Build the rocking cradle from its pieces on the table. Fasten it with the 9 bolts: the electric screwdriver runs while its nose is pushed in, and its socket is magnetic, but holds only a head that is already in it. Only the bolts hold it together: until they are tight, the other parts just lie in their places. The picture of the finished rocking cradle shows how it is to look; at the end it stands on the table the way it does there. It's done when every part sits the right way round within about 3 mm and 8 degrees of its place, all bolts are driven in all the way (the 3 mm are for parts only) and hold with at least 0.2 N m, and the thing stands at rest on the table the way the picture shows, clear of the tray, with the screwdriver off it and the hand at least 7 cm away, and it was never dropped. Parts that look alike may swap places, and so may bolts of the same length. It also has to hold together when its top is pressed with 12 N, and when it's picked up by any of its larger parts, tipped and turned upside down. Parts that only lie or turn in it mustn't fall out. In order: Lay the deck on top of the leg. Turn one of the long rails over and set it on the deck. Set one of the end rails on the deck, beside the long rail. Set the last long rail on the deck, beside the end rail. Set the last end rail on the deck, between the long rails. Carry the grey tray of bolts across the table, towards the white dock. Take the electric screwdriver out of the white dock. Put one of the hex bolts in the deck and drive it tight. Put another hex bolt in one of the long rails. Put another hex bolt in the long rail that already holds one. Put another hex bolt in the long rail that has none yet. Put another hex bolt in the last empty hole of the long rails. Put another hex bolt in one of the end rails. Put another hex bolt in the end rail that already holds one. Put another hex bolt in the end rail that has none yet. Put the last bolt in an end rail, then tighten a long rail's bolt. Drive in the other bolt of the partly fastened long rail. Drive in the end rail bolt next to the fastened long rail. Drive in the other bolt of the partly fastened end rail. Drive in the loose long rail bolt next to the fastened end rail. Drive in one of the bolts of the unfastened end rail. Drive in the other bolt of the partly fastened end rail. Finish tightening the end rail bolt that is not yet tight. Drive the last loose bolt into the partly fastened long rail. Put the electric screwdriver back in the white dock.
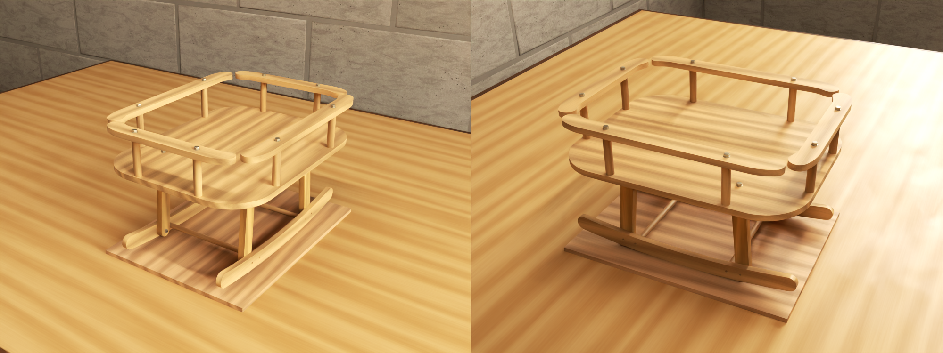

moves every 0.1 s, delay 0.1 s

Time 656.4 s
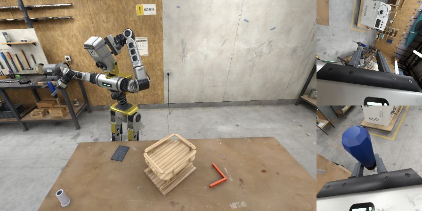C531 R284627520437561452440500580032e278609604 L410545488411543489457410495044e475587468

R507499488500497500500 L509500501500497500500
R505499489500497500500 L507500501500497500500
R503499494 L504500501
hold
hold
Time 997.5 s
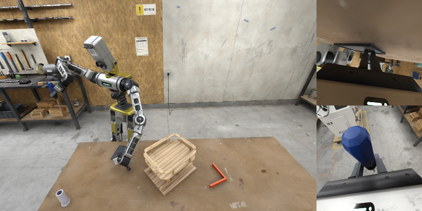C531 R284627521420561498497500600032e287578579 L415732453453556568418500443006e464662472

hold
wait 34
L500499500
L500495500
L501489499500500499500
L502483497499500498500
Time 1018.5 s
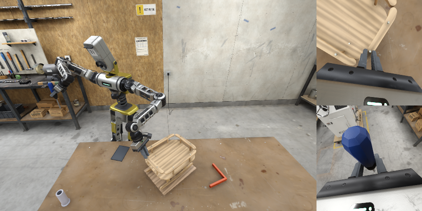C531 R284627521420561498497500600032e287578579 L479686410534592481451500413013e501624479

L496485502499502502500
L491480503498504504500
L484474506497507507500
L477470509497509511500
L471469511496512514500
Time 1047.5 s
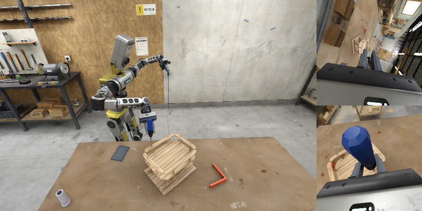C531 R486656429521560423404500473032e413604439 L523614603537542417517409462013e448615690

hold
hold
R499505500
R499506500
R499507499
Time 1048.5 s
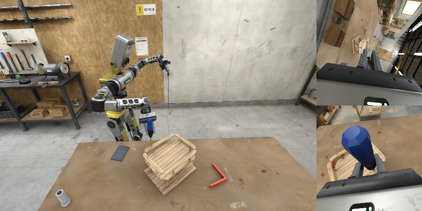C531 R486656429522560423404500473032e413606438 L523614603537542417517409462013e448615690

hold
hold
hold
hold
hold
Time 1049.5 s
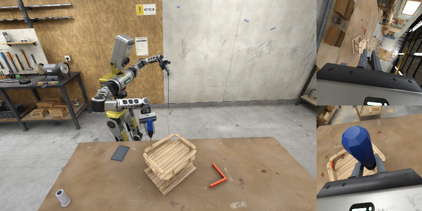C531 R486657429521560423404500473032e413606438 L523614603537542417517409462013e448615690

hold
R499506499
hold
hold
hold
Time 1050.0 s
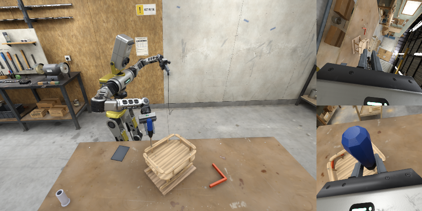C531 R486657429522560423404500473032e412606438 L523614603537542417517409462013e448615690

hold
hold
hold
hold
hold
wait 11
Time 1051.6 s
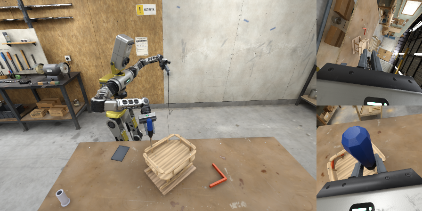C531 R486657429522560423404500473032e412606438 L523614603537542417517409462013e448615690

hold
hold
hold
hold
hold
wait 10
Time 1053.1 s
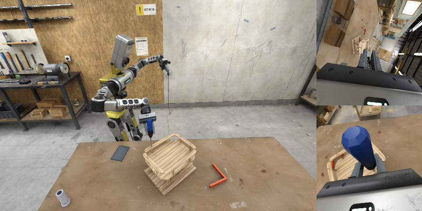C531 R486657429522560423404500473032e412606438 L523614603537542417517409462013e448615690

hold
hold
hold
hold
hold
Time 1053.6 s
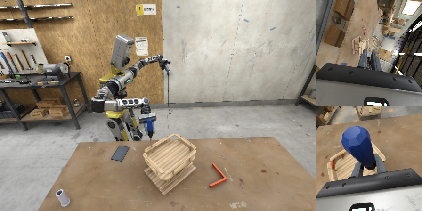C531 R486657429522560423404500473032e412606438 L523614603537542417517409462013e448615690

hold
hold
hold
R499505499501499501500
R500504499501495501500
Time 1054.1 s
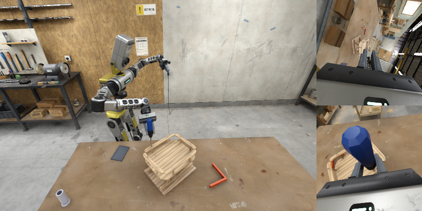C531 R486657429522560423404500473032e412606438 L523614603537542417517409462013e448615690

R500500500501493501500
R499487500
R499475500
R501467501
R503469502499499500500
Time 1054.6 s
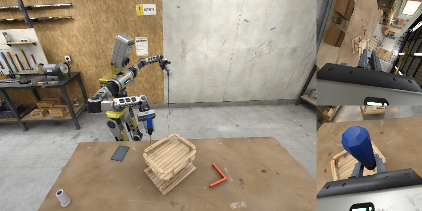C531 R486649429526561425406500467032e408606438 L523614603537542417517409461013e448615690

R507482505499497500500
R512495509500495500500
R521499516500491499500
R530498523500487499500
R538498529500483500500
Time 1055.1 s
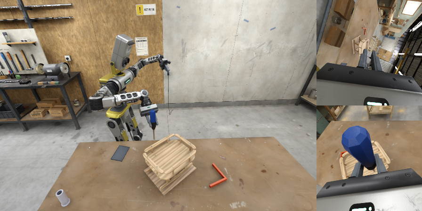C531 R494643434534561428410500457032e411603438 L523614603537542417517409461013e448615690

R541500531500482500500
R538503531500483500500e523492509
R532505527500485499500
R523507520500489499500
R513510513500493500500
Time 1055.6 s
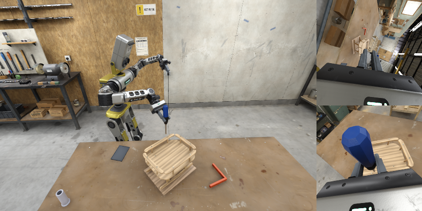C531 R514645449554561442427500432032e423600442 L523614603537542417517409461013e448615690

R505510507
R501507502
hold
R499500500
hold
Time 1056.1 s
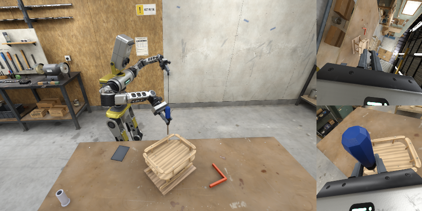C531 R516649451556561444430500429032e427601443 L523614603537542417517409461013e448615690

hold
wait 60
R499501501
R499503501
R499505501500499500500
R499505501
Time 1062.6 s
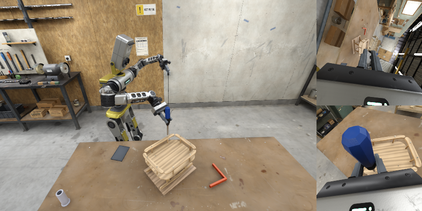C531 R516650452556561444430500429032e426601443 L523614603537542417517409461013e448615690

R499505500
R499504500
R499503500
hold
hold
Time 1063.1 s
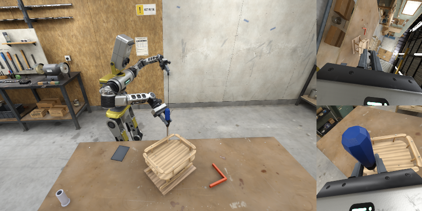C531 R516653452557561445430500428032e426602443 L523614603537542417517409461013e448615690

R500499501
hold
hold
hold
hold
hold
hold
hold
hold
hold
R500499500
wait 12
R500500501
hold
hold
R499500500
hold
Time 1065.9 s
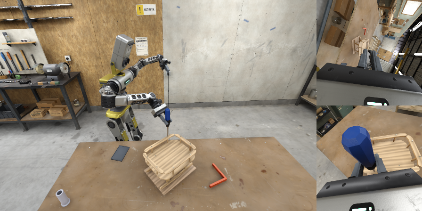C531 R516654452557561445430500428032e427602443 L523614603537542417517409461013e448615690

R499501501
hold
hold
R500501500
hold
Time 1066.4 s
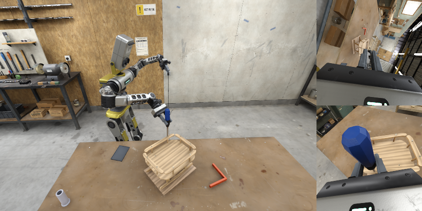C531 R516654452557561444430500428032e427603443 L523614603537542417517409462013e448615690

R499502500
hold
hold
hold
hold
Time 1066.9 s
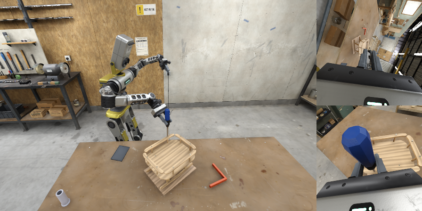C531 R516654452557560444430500428032e427603443 L523614603537542417517409462013e448615690

hold
hold
hold
hold
hold
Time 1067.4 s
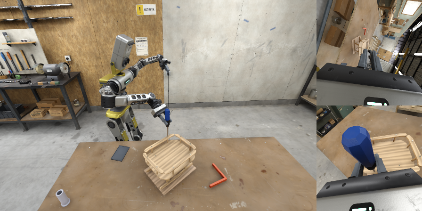C531 R516654452557560444430500428032e427603443 L523614603537542417517409462013e448615690

hold
hold
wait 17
R500503499
hold
R500504499
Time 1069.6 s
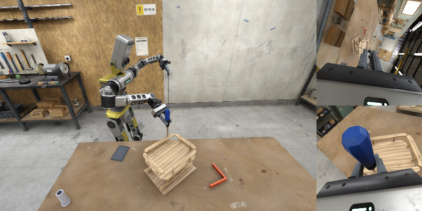C531 R516654452557560445430500428032e427603443 L523614603537542417517409462013e448615690

R500504500
R500504500
R500504500
R500505500
R501505500
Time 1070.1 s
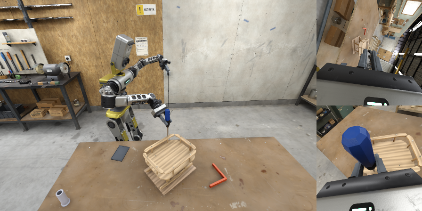C531 R516655452557560444430500428032e427603443 L523614603537542417517409462013e448615690

R501505500
R500506500
hold
R501505499
R501505499
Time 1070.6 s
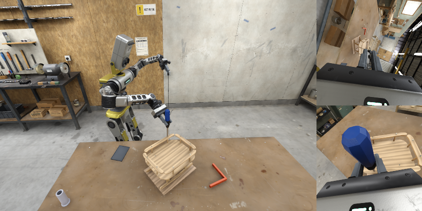C531 R516655452557560444430499428032e427603443 L523614603537542417517409462013e448615690

hold
hold
hold
hold
hold
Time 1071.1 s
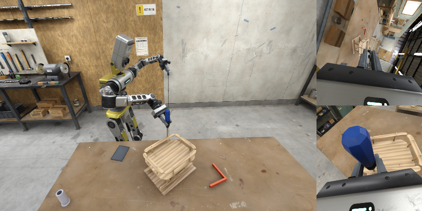C531 R516656452557561444430499428032e427603443 L523614603537542417517409462013e448615690

hold
hold
hold
R500504500
R500505500
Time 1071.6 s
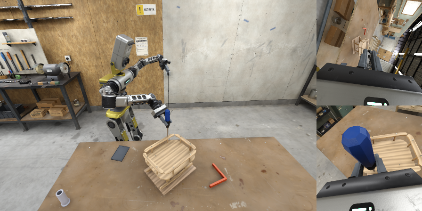C531 R516656452557561444430499428032e427603443 L523614603537542417517409462013e448615690

R500506500
R500506500
R500506500
R500506500
R500507500
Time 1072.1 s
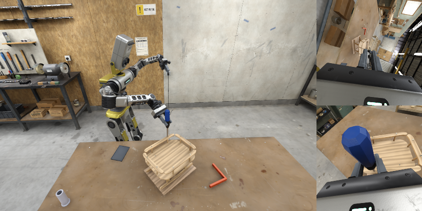C531 R516656452557560444430499428032e428604443 L523614603537542417517409462013e448615690

hold
R500508500
hold
hold
hold
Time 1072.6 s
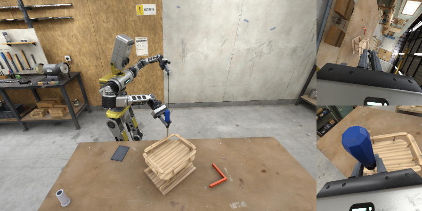C531 R516656452557560444430500428032e428604443 L522614603537542417517409462013e448615690

hold
hold
hold
hold
hold
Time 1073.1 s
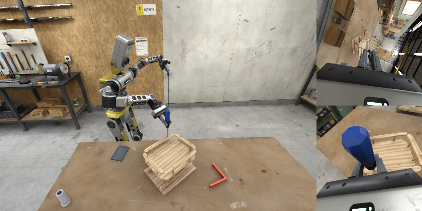C531 R516656452557560444430499428032e428604443 L523614603537542417517409462013e448615690

hold
hold
hold
hold
hold
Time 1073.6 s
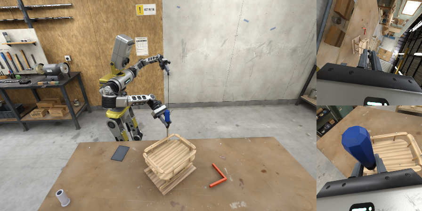C531 R516657452557560444430500428032e428604443 L523614603537542417517409462013e448615690

hold
hold
hold
hold
hold
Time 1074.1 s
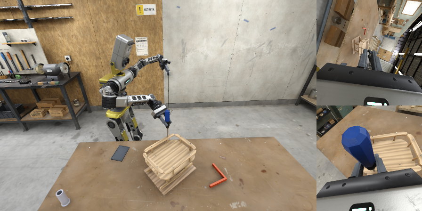C531 R516657452557560444430500428032e428604443 L523614603537542417517409462013e448615690

hold
hold
hold
hold
hold
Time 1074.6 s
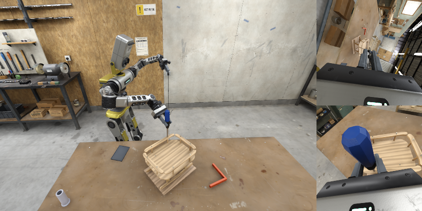C531 R516657452557560444430500428032e428604443 L523614603537542417517409462013e448615690

hold
hold
hold
hold
hold
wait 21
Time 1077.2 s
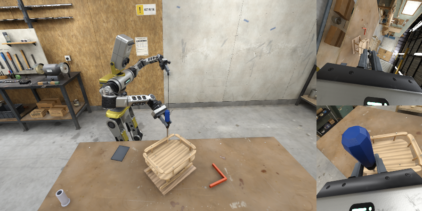C531 R516657452557560444430500428032e428604443 L523614603537542417517409462013e448615690

hold
hold
hold
hold
hold
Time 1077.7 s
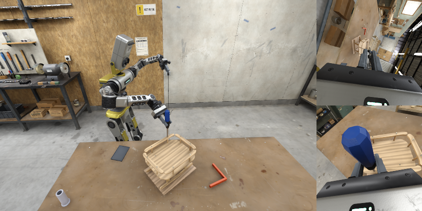C531 R516657452557560444430500428032e428604443 L523614603537542417517409462013e448615690

hold
hold
R500505501501498500500
R501504501501494500500
R501495501501494501500
R501481500
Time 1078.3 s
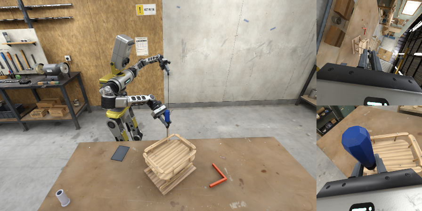C531 R516657452560560446433500426032e426604442 L523614603537542417517409462013e448615690

R500470500501499500500e492487500
R499462500
R502474500
R509490499500501500500
R519498499499502500500
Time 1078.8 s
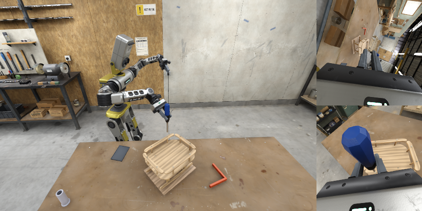C531 R516644452561561449435500424032e423599442 L523614603537542417517409462013e448615690

R529498501499503500500
R536500502500503499500
R538505502500503499500
R532509501
R523511501500501500500
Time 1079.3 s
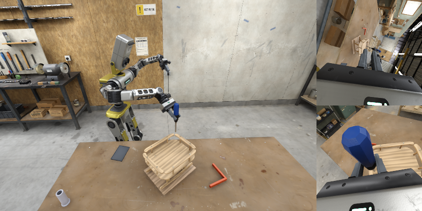C531 R532644452558561445431500427032e437598449 L523614603537542417517409461013e448615690

R513510500
R504508500
R500505500500500499500
hold
hold
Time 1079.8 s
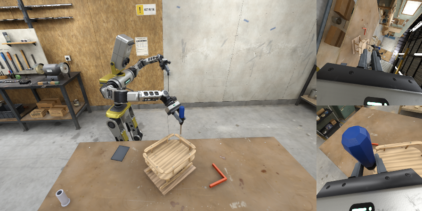C531 R539650452557561445430500428032e444601452 L523614603537542417517409461013e448615690

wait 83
R499499501
R499500501
R498502500
R497504500
R498505500
R499504501
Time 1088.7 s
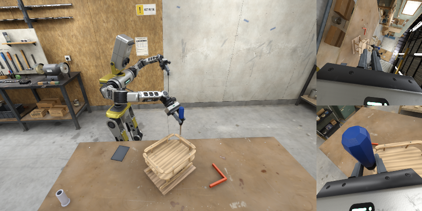C531 R538651452557561445430500428032e443602452 L523614603537542417517409461013e448615690

R499503501
R499502501
R499501500
hold
hold
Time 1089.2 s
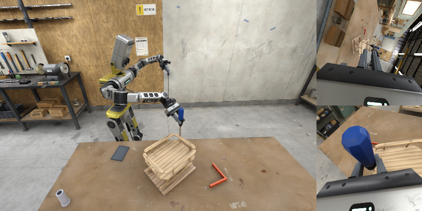C531 R538653452557561445430500428032e443602452 L523614603537542417517409461013e448615690

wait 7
R500499500
hold
R501499500
hold
hold
hold
hold
hold
